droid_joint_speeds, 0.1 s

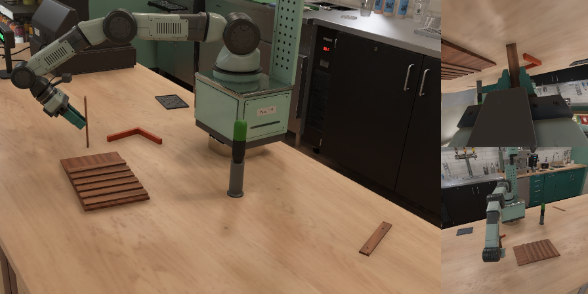R joints 27 82 6 42 -5 101 2, 451 -241 85, -65 29 -71, -42 -91 0, 23. Camera 1018 1282 736, -54 -73 -41, -82 57 6

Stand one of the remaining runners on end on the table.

[0.00, 0.00, 0.00, 0.00, 0.00, 0.00, 0.00, 0.53]
